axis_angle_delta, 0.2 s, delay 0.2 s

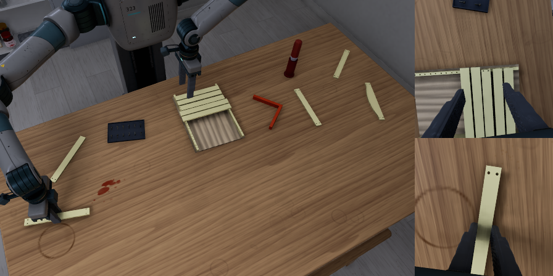R 658 -568 28, 0 0 -100, -96 27 0, 23. L 430 24 150, -1 -8 -100, -100 3 1, 66. Base. Camera 1269 -336 1133, -50 27 -82, 46 89 2

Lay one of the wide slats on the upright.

right position: -0.1 2.1 5.9; rotation: 0.86 -0.06 0.50 4.0; gripper: 1.9
left position: 3.3 1.7 1.1; rotation: -0.47 0.18 0.86 26.7
base: 0.0 0.0 0.0
